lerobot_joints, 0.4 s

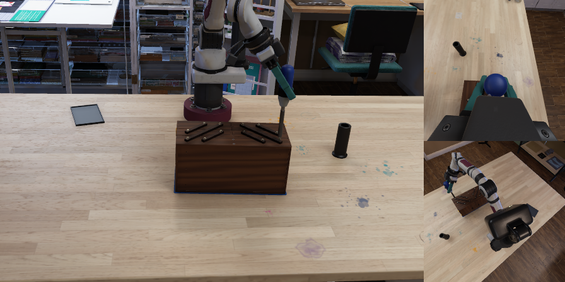R joints -2 33 68 9 91 -117, 483 158 303, 6 57 -82, 100 -10 0, 35. Camera 1669 -161 808, -87 9 -48, 8 100 4
{"j1.pos": -2.3, "j2.pos": 32.7, "j3.pos": 68.2, "j4.pos": 9.1, "j5.pos": 91.1, "j6.pos": -117.0, "grip.pos": 44}

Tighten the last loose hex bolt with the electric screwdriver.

{"j1.pos": -2.3, "j2.pos": 32.9, "j3.pos": 68.8, "j4.pos": 9.4, "j5.pos": 90.5, "j6.pos": -117.1, "grip.pos": 31}
